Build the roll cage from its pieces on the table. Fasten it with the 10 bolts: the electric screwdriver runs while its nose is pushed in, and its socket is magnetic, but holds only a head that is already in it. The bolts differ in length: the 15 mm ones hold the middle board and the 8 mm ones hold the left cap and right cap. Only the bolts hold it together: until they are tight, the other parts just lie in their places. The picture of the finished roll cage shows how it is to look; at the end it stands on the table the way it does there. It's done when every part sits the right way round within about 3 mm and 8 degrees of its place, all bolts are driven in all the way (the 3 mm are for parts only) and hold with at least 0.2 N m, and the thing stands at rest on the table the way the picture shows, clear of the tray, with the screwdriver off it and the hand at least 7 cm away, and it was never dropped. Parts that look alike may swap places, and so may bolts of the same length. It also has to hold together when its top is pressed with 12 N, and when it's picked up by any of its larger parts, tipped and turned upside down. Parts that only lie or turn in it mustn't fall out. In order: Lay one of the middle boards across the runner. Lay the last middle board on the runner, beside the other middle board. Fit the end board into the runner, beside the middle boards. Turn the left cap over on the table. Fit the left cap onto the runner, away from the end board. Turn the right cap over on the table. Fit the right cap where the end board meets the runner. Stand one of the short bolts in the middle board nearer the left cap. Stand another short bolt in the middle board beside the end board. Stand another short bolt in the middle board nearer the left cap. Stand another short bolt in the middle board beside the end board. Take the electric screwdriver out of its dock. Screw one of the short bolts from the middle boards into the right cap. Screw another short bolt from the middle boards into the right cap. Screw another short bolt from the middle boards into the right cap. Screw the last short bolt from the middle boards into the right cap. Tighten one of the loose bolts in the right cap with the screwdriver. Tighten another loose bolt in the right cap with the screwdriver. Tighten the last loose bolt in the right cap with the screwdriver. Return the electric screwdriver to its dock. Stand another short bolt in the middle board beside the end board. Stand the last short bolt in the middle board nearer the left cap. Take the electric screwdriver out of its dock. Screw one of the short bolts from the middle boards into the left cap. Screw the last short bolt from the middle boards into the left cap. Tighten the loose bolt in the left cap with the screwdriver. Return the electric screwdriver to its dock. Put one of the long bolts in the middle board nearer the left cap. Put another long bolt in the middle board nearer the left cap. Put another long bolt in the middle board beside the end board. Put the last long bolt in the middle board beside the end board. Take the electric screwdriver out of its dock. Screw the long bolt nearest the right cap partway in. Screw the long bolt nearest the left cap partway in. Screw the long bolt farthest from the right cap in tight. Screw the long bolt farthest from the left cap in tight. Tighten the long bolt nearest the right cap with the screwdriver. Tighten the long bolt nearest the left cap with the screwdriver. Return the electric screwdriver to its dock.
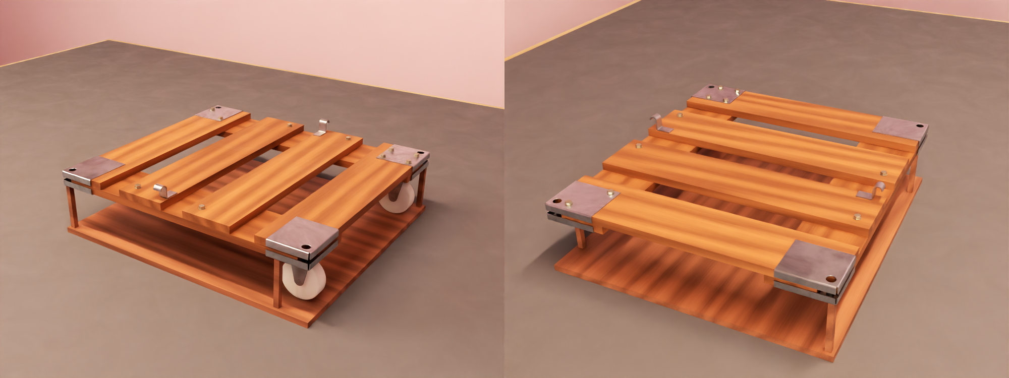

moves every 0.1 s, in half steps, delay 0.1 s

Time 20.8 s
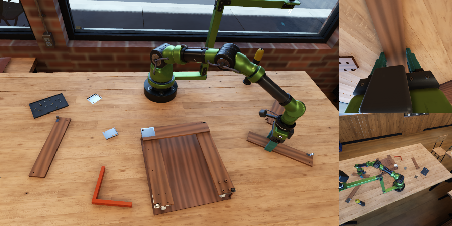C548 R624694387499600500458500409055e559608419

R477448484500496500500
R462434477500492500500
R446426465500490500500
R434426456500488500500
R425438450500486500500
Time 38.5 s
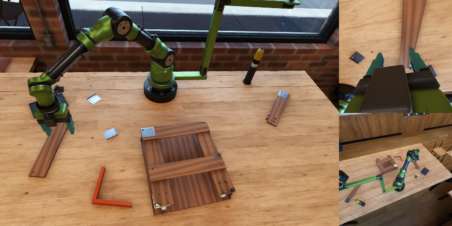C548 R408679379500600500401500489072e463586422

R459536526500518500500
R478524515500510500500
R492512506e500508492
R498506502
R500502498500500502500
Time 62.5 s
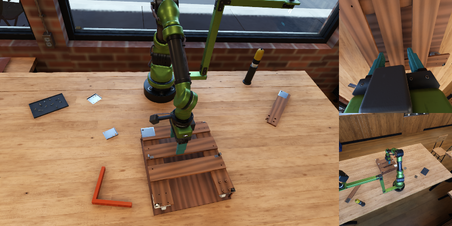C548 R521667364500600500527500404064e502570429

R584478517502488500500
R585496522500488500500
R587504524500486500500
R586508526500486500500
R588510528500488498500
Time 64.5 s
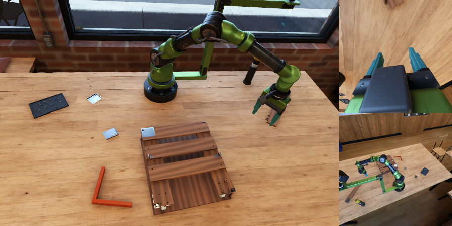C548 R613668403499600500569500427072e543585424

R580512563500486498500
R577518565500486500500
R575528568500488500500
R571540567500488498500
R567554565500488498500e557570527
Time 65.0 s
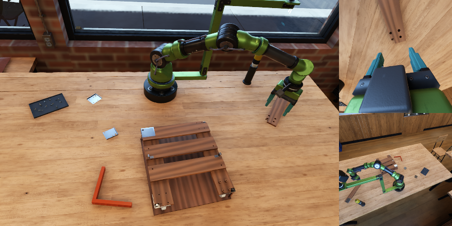C548 R634672421499600500577501436072e560597431

R557556556500490498500e549574517
R545550547500492498500e536566512
R528536531
R513524515500498500500e512528503
R505512505
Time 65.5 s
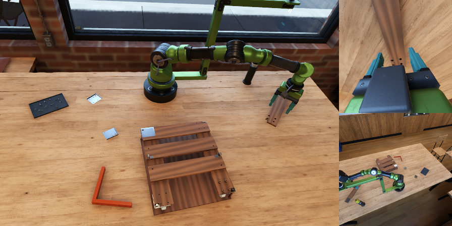C548 R648685435499600500582501443072e571614436

hold
hold
hold
hold
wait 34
R500504500
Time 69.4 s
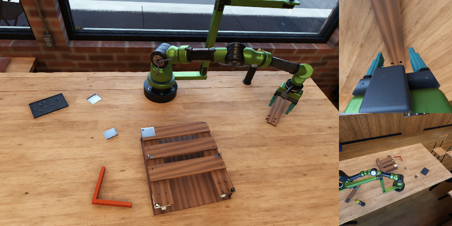C548 R648687436499600500582501443072e572616436

R500516502
R498524502
R498522500
R498518500
R498514500
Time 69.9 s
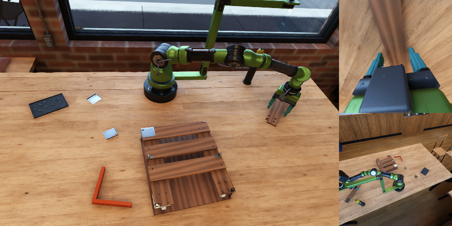C548 R648691436499600500582501443072e572618436

R498512498
R500510498
R500508500
hold
hold
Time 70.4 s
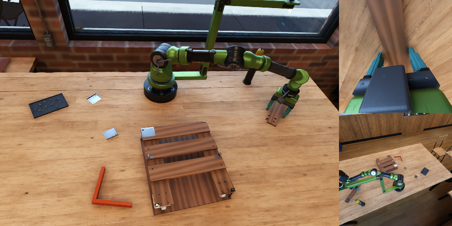C548 R648694436499600500582501443072e572619435

R500500500500500500474
hold
hold
hold
hold
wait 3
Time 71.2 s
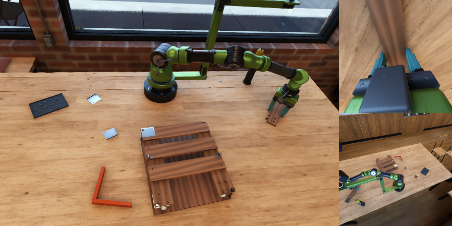C548 R648694436499600500582501443055e572619435

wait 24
R500496500
R500486500
R497472495500504498500
R492458482500514498500
R485452468500526500500
R477460456502538500500
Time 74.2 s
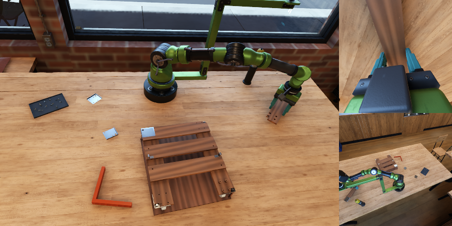C548 R647687433500600500578500437055e571615434

R471472448502546498500
R467482439500550498500e464472459
R465486437500552498500
R463488438502554498500
R461490438502554498500
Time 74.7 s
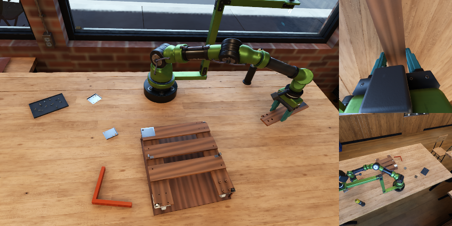C548 R638681418502600501543500409055e563607425

R459492437500554498500
R457492437500554498500
R457490439500554498500
R457490439500554498500
R456490441498554498500
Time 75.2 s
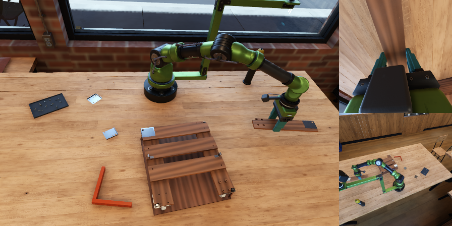C548 R627679401504600500492500400055e553600418

R456490441498554498500
R456490443498554498500
R454490442498554498500
R453488444498554498500
R451490444498554498500
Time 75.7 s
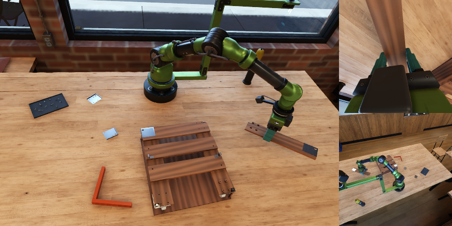C548 R615676385505600496444500417055e544594415

R451492444498554498500e470488489
R449492443498554498500
R449490445498554500500
R448490447498554500500
R447490447496554499500
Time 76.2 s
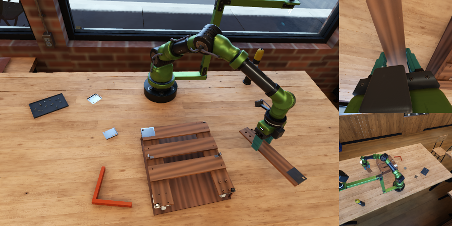C548 R601674370504600492410500456055e537590413

R445490446496554499500
R445490446498554500500
R444488448498554500500
R443490452496554499500
R441492452496554501500
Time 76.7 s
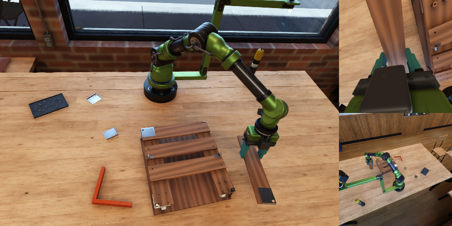C548 R586671356499599489400500506055e533588412

R443492452498554502500
R443490454498554502500
R440490456498554502500
R438490457498554502500
R438492457496554501500
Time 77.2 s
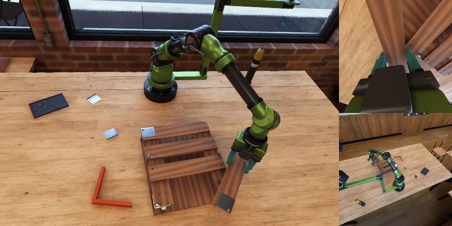C548 R570669343492599489416500554055e530589410

R440492459498552502500
R441490462498552502500
R441490462497552503500
R444494465499550504500
R449498470500546502500
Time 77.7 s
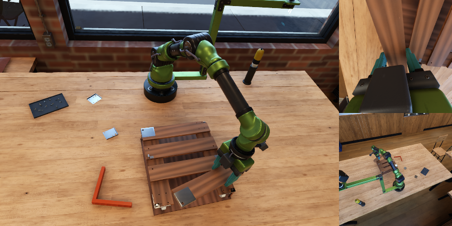C548 R554666333486599492453500588055e528592406

R458502478498536502500
R469506483498526502500
R485506493500514502500
R495504497500506500500
hold
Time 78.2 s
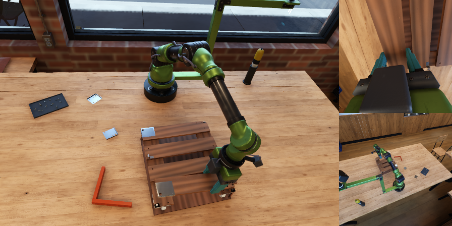C548 R546667328483598496477500597055e527597402

hold
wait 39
R500500500
R500506500
R502512500
R502512500502500502500
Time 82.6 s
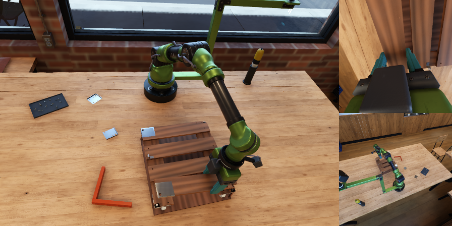C548 R545668328483599496477500597055e527597402

R502510500
R500508500
R502508500
R502508498
R500506498e493500496
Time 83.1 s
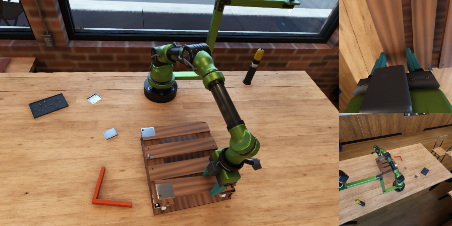C548 R546671328482598496477499597055e528598401

R498506500
hold
R498504500
R496502499
hold
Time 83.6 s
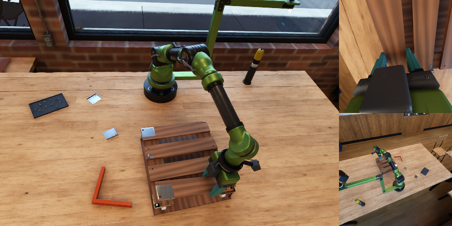C548 R546672328483598496477500597055e527599401

R496502501
R498502500500500502500
R498502498
R498500500500500500500
R496500499500500498500
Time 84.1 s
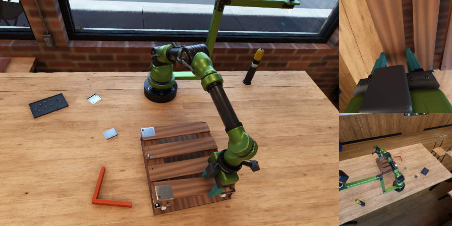C548 R545673328482598496477500597055e527599400

R496502499501500496500
R496504499502500492500
R498506500502500492500
R498504500502500492500
R500504500501500494500
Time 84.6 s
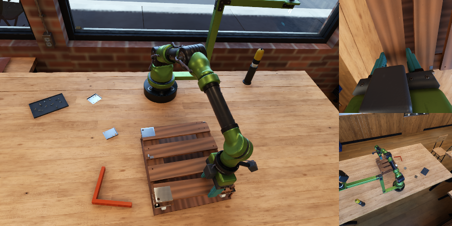C548 R545674328488599498477500597055e524598400

R500502500501500494500
R500502500
R500502500501500496500
hold
R498500500500500498500
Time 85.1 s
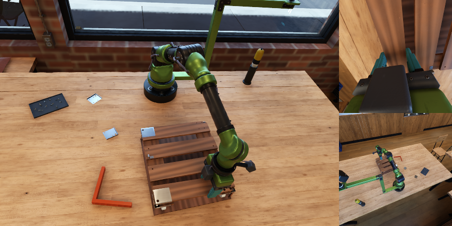C548 R545675328493600499477500597055e523598399

R500500500500500498500
R500502498501500496500
hold
R500504500500500498500
R500504500498500498500
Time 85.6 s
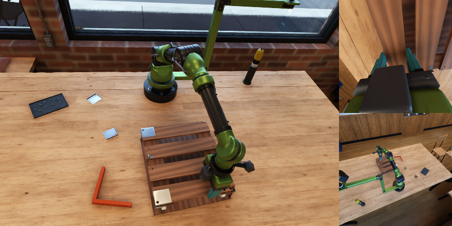C548 R545675328496600500477499597055e521598399

hold
R500500500500500498500
hold
hold
hold
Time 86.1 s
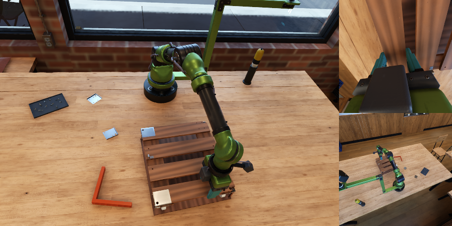C548 R545676328498600500477500597055e521598399

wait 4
R500500500
R500504500500500498500
R500506500
R500506500500500498500
R500504500
hold
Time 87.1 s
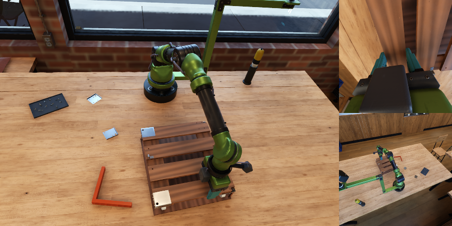C548 R545677328499600500477500597055e520598398

R500502500500500500514
R500502500500500500509
hold
hold
hold
hold
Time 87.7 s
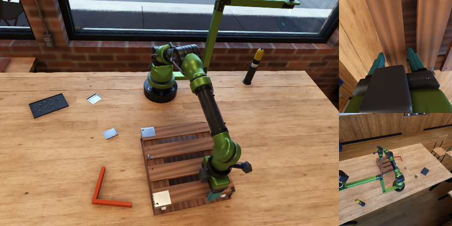C548 R545677328499600500477500597064e520598398

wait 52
R500498500
R496486501
R489470504
R471456512500498500500
R452446522500496500500
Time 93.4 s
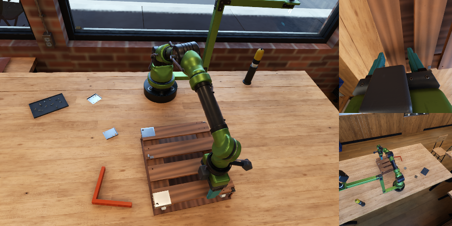C548 R543673328499600500476500597064e519597399

R436446530500494500500
R424452536502492500496
R417470540502492500500
R416486544502492500500
R415500548500492500506
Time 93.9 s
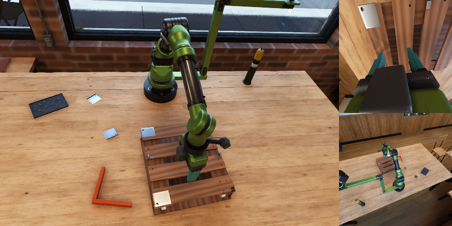C548 R524662338500600500470500595064e510583410

R417508551500490500500
R418512553502490500500
R422512554502492500500
R422512556500492500500
R423514558500492500500
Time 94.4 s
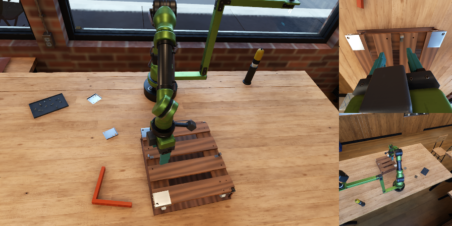C548 R502664352500600500462500593060e501574421

R425514561502492500500
R428512562502492500500
R430510562502492500500
R432508562500490502500
R436510563500490500500
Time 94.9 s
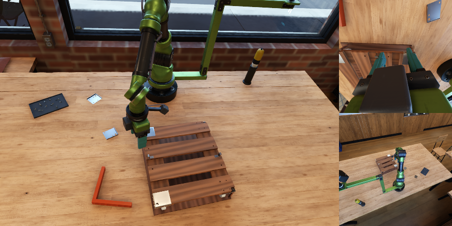C548 R482667368500600500455500589060e495569432

R440512564502492500500
R444520567502492500500
R446530566500492500500
R449542562500492500500
R454552557502492500500
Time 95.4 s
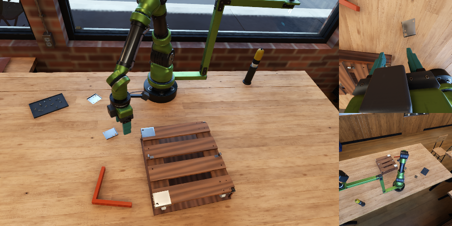C548 R466673386500600500448501585060e493566440

R463554547502494500500
R474548535500496500500
R485534521
R494520509
R497508503
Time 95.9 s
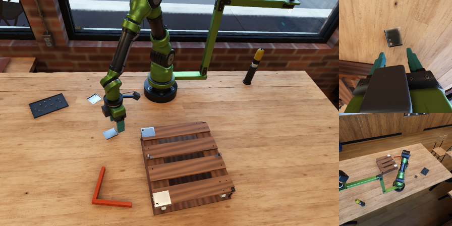C548 R459685396501600500444500583060e487568437

hold
R500500500
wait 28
R500508500
R502520500e486506491
R502526502
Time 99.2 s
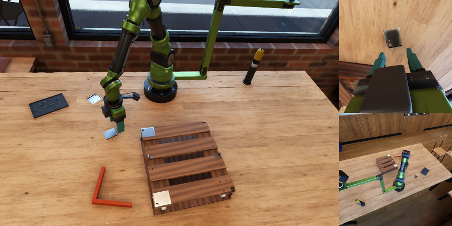C548 R459686396500600500444500583060e487568436

R500524500
R500520500
R500514500
R500510500
R500508500
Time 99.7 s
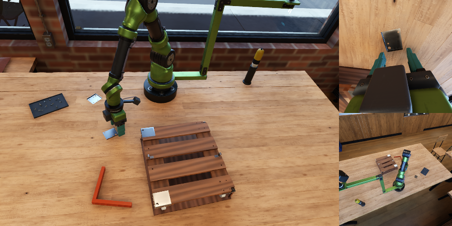C548 R459692396500600500444500583060e483571433

R500508500
R500510500
hold
hold
hold
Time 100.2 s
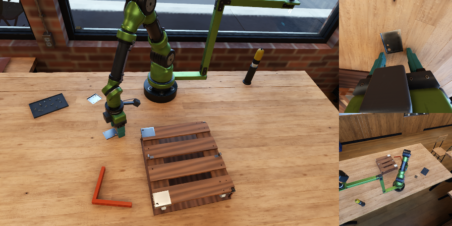C548 R459694396500600500444500583060e482571432

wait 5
R500500500500498500497
hold
hold
R500500500500500500508
R500500500500500500497
